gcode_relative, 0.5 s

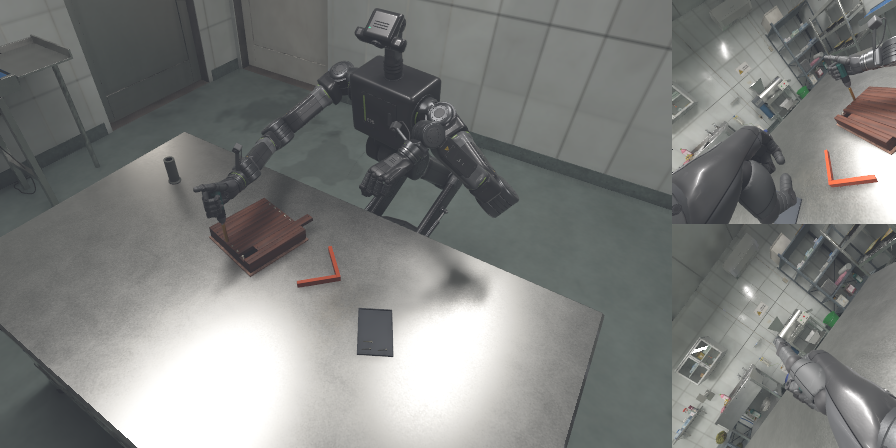R 788 -7 230, 49 87 5, 87 -49 1, 0, tips 66 95 80, 22 43 70, 5 42 70, -11 40 70, -29 46 72. L 487 298 274, 30 -6 -95, -93 20 -31, 5, tips 17 -32 106, 18 -62 108, 6 -43 74, -10 -40 66, -21 -39 60. Base. Camera 1242 891 1059, -53 -51 -68, -70 72 1

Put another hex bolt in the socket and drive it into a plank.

T1 G91 G1 X-0.1 Y0.0 Z-0.6
T2 G91 G1 X0.0 Y0.0 Z0.0 A0.0 B0.0 C0.0 S5.6
